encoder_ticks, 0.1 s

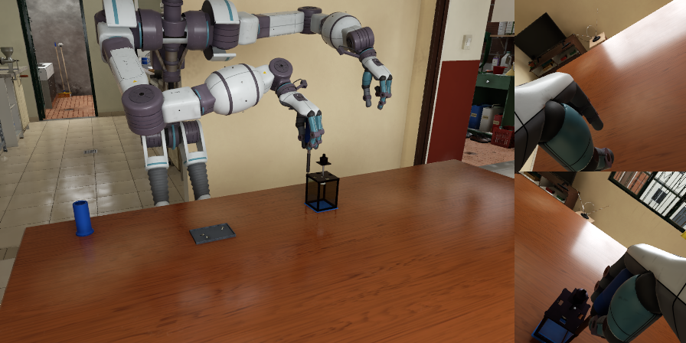R joints 81 0 -82 102 17 -98 82, 598 303 207, 14 4 -99, 98 10 15, 17, tips 21 37 153, 33 75 154, 9 74 154. L joints 90 111 -81 118 76 -44 27, 476 648 295, 0 0 -100, -98 -18 0, 19, tips 21 -31 153, 23 -85 155, 8 -54 93. Torso joints 502. Base. Camera 1620 -302 522, -87 36 -33, 39 92 0
2974,2045,1120,3205,2237,930,2984,17,21,37,153,33,75,154,9,74,154,3074,3309,1131,3395,2908,1547,2352,19,21,-31,153,23,-85,155,8,-54,93,502,0,0,2048

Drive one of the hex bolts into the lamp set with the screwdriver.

2973,2049,1121,3210,2237,930,2984,2,25,59,146,31,60,148,9,68,152,3074,3309,1131,3395,2908,1547,2352,18,22,-30,153,23,-85,155,8,-55,92,502,0,0,2048
